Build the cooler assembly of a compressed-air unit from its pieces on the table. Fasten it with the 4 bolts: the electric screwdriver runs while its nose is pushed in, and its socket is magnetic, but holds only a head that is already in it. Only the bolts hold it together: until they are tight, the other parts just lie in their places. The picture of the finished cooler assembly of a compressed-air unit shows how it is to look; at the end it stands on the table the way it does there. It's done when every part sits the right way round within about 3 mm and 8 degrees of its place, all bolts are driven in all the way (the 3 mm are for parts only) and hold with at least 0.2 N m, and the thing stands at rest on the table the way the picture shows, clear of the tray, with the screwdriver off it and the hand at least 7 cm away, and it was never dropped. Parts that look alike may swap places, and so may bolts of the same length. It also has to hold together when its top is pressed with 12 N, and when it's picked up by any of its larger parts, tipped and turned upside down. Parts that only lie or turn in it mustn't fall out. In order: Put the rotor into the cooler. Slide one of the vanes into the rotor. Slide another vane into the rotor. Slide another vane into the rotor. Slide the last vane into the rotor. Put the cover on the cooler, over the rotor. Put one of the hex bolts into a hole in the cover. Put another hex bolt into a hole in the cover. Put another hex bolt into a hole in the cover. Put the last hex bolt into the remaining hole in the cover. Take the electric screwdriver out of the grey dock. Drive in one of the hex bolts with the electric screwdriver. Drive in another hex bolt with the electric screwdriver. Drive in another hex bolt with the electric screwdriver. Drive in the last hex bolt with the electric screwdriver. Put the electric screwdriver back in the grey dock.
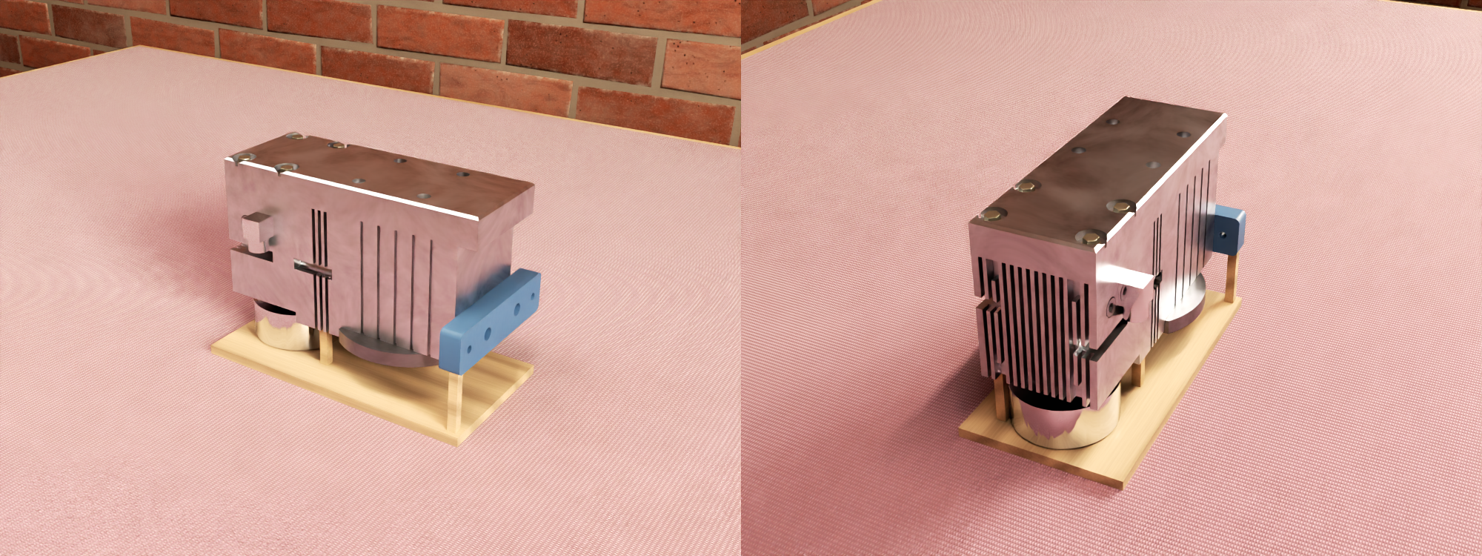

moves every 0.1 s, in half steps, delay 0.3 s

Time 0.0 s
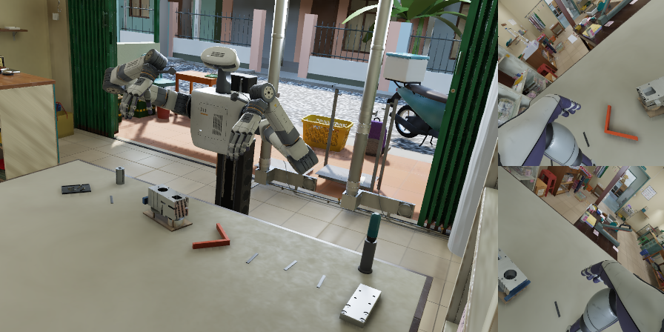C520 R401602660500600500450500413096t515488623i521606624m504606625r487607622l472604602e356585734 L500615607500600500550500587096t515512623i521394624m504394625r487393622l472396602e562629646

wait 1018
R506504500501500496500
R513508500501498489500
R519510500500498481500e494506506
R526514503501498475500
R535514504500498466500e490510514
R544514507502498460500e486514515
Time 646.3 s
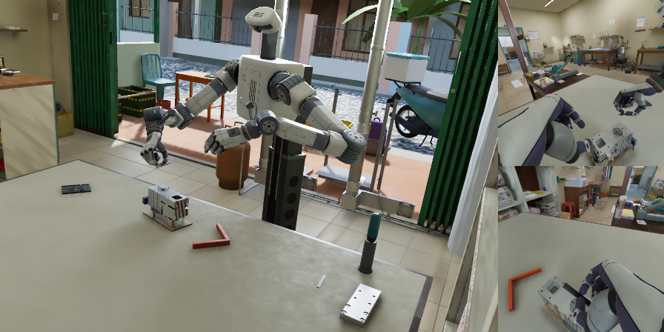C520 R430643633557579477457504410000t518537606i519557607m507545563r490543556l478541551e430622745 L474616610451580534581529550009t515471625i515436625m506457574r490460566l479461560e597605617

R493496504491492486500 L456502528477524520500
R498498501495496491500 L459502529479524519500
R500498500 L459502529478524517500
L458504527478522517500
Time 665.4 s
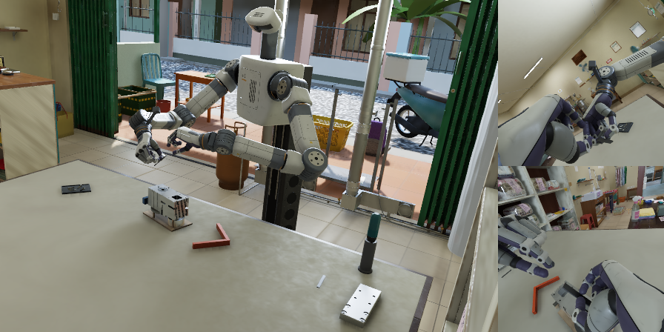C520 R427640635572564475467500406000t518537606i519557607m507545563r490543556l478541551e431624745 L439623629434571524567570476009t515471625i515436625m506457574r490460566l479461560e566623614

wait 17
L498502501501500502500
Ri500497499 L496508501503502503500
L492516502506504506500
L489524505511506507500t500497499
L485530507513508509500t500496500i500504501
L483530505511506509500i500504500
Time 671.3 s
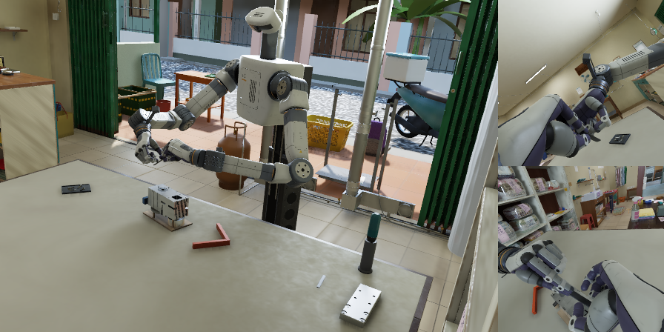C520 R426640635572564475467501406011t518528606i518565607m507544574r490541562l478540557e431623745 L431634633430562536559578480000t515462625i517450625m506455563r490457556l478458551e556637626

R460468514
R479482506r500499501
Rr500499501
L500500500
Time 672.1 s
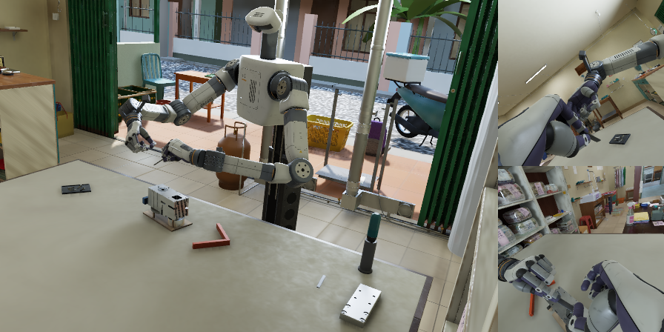C520 R417631638572564475467500406011t518528606i518565607m507544574r490540566l478539559e426617745 L431634633430562536559578480000t515462624i517450625m506455563r490457556l478458551e556637626

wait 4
Li501506498
hold
hold
hold
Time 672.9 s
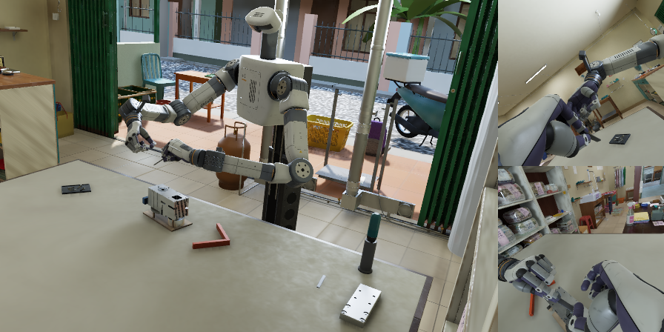C520 R417631638572564475467500406011t518528606i518565607m507544574r490540566l478539559e426617745 L431634633430562536559578480000t515462624i517450625m506455563r490457556l478458551e556637626

hold
hold
hold
hold
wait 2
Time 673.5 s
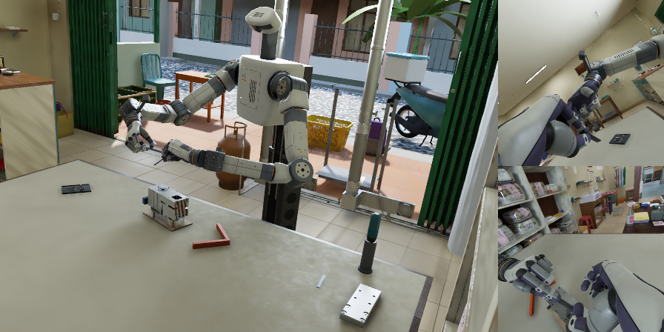C520 R417631638572564475467500406011t518528606i518565607m507544574r490540566l478539559e426617745 L431634633430562536559578480000t515462624i517449625m506455563r490457556l478458551e556637626

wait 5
Li501507497
hold
hold
Lt504486495
hold
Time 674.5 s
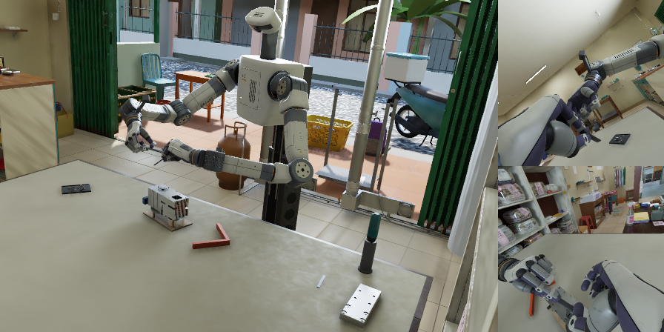C520 R417631638572564475467500406011t518528606i518565607m507544574r490540566l478539559e426617745 L431634633430562536559578480000t515462624i517449625m506455563r490457556l478458551e556637626

hold
hold
Lt503486495
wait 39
R496494501
R491486505
R481474512502502499500
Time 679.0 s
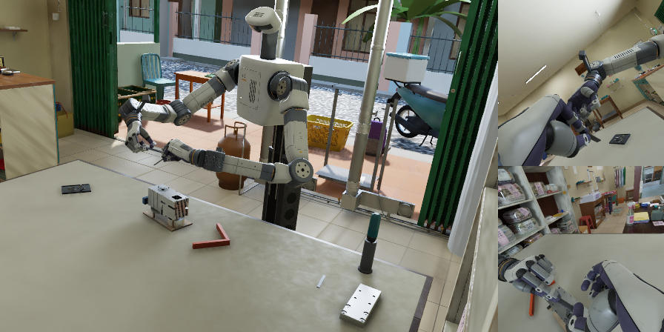C520 R417631638572564475467500406011t518528606i518565607m507544574r490540566l478539559e426617745 L431634633430562536559578480000t515462624i517450625m506455563r490457556l478458551e556637626

R472466523504504501500 L500502500498500499500
R464462540510510499500e473478534 L501502502493500498500
R459464559514514498500 L503504503488500495500
R460472575518520497500 L506506505481500493500
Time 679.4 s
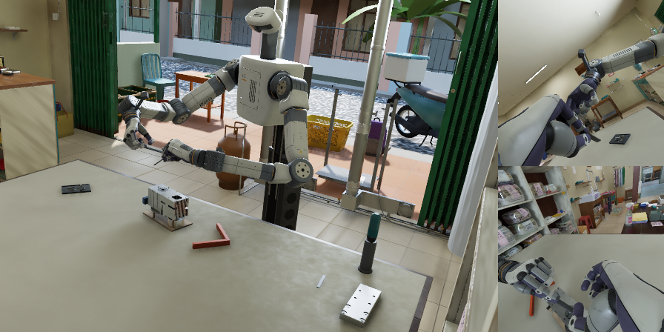C520 R413626641572565475465502406011t518528606i518565607m507544574r490540566l478539559e424615747 L431634633430562535559578480000t515462624i517450625m506455563r490457556l478458551e556637626

R461480585522524497500 L508508506474500489500e515466462
R463486591526526496500 L509510508469500487500
R465486590526526496500 L511512507467502487500
R465488590526526496500 L511514509466502485500
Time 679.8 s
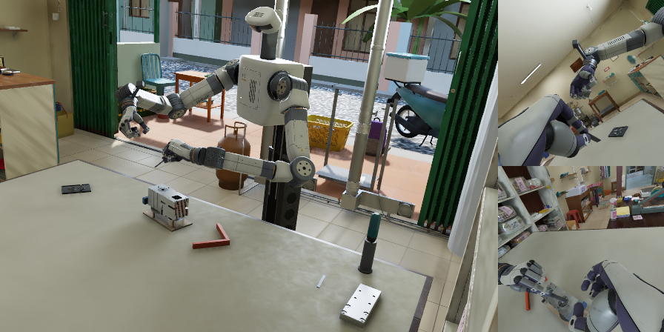C520 R405620655569567473453514413011t518528606i518565607m507544574r490540566l478539559e418612759 L432636633433569527563572470000t515462624i517450625m506455563r490457556l478458551e558633622

R464488588526524496500 L509514510466502485500
R465488582524524497500 L507514510464500486500
R470490572520520498500 L507514508464500486500
R477492555516516499500 L509514508464502486500
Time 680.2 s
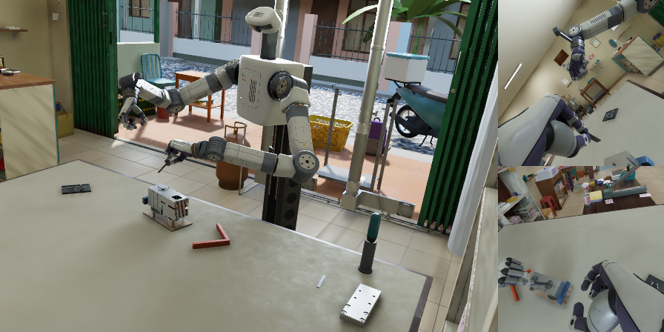C520 R397618674566570473438530427011t518528606i518565607m507544574r490540566l478539559e415609774 L435639634441580509569556454000t515462624i517450625m506455563r490457556l478458551e559625614

R484494536512510498500 L509516508464502486500
R493496519506506498500 L509516508464500486500
R498498507502502499500 L508516506466500485500
L508516506469500487500
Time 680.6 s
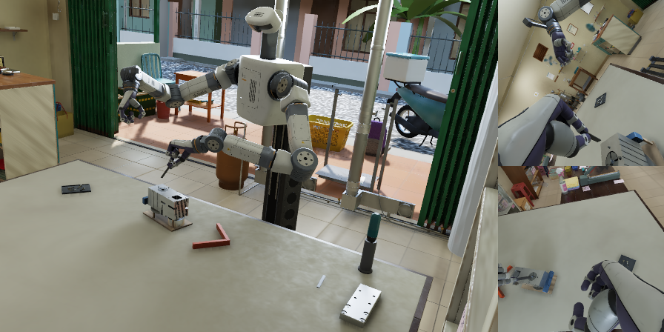C520 R393616685563573473431538439011t518528606i518565607m507544574r490540566l478539559e414606781 L436642635448585491573538443000t515462624i517450625m506455563r490457556l478458551e558624612

L506516506472502490500
L504518505479502492500
R500500500 L503520503486500494500
L503518503493500496500
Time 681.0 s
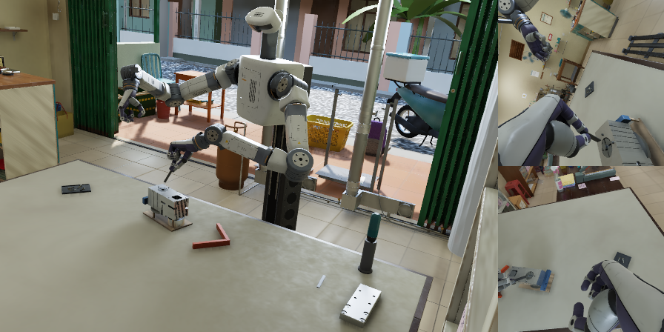C520 R392616687563573473430540441011t518528606i518565607m507544574r490540566l478539559e414605782 L439646636457585469575515436000t515462624i517450625m506455563r490457556l478458551e553625613

L501514502
L500508500
hold
hold
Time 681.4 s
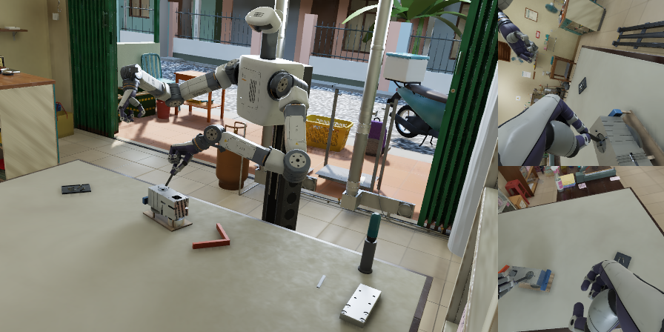C520 R392616687563573474430540441011t518528606i518565607m507544574r490540566l478539559e414605782 L439649636459584464575508435000t515462624i517450625m506455563r490457556l478458551e552626614

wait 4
Lt502486495
hold
hold
Lt503486495
hold
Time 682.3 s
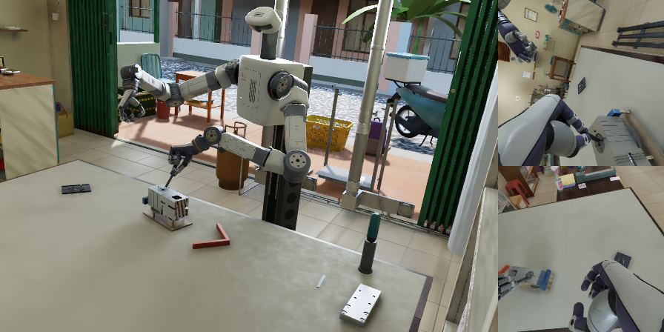C520 R392616687563573474430540441011t518528606i518565607m507544574r490540566l478539559e414605782 L439650636459584464575508434000t515462624i517450625m506455563r490457556l478458551e552626614

hold
hold
hold
hold
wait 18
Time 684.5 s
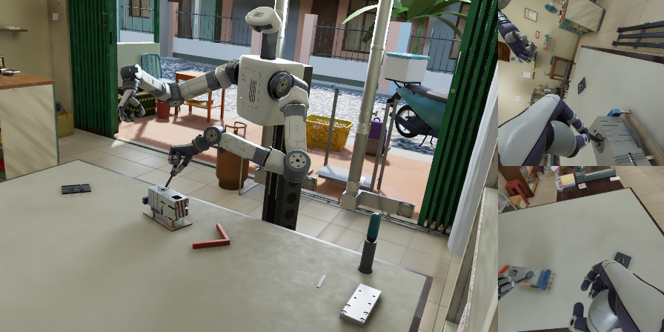C520 R392616687563573474430540441011t518528606i518565607m507544574r490540566l478539559e414605782 L439650636459584464575508434000t515462624i517449625m506455563r490457556l478458551e552626614

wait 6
Li501507497
hold
hold
hold
hold
hold
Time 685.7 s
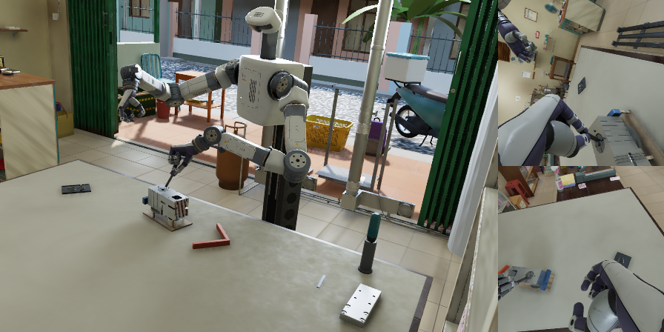C520 R392616687563573474430540441011t518528606i518565607m507544574r490540566l478539559e414605782 L439650636459584464575508434000t515462624i517449625m506455563r490457556l478458551e552626614

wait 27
L500502500
L501504502
L499506502
L498506501
L498506499
L500506500
L500506500
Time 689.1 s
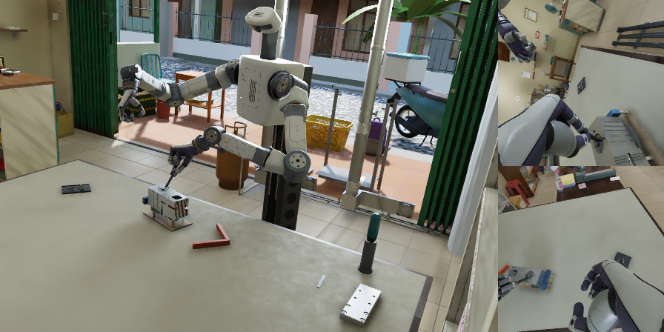C520 R392616687563573474430540441011t518528606i518565607m507544574r490540566l478539559e414605782 L439650636459584464575508434000t515462624i517449625m506455563r490457556l478458551e552626614

hold
L500502500
L500502500
hold
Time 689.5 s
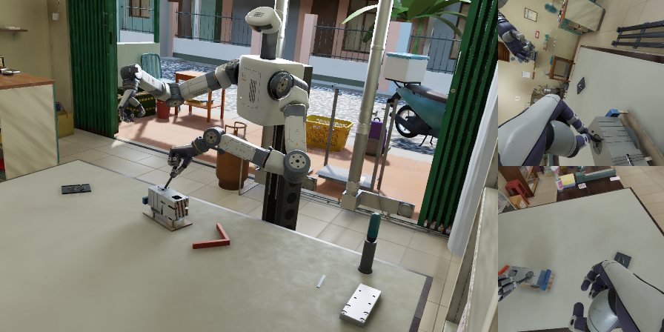C520 R392616687563573473430539441011t518528606i518565607m507544574r490540566l478539559e414605782 L439652636459584464575508434000t515462624i517449625m506455563r490457556l478458551e552627614

hold
hold
hold
hold
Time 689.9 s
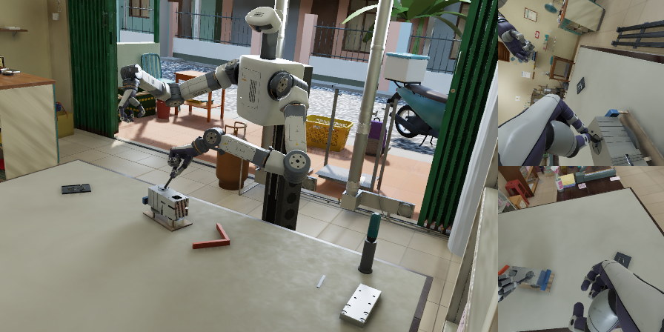C520 R392616687563573473430539441011t518528606i518565607m507544574r490540566l478539559e414605782 L439652636459584464575508434000t515462624i517449625m506455563r490457556l478458551e552627615

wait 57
Li501507497
hold
hold
hold
hold
hold
hold
L500498500
L500494500
L500492500
L500490500
hold
hold
